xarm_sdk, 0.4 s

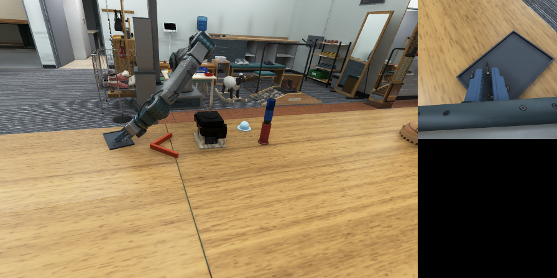R -283 -493 29, -71 30 -64, 39 92 0, 12. Base. Camera -184 -1333 458, 28 84 -47, 95 -29 6
arm.set_servo_cartesian([-283.2, -492.6, 29.2, -179.7, -50.1, 156.6])
arm.set_gripper_position(96)
base.move(0.0, 0.0, 0.0)

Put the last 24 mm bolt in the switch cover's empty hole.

arm.set_servo_cartesian([-289.7, -489.8, 22.6, -179.7, -50.1, 156.5])
base.move(0.1, 0.0, 0.0)
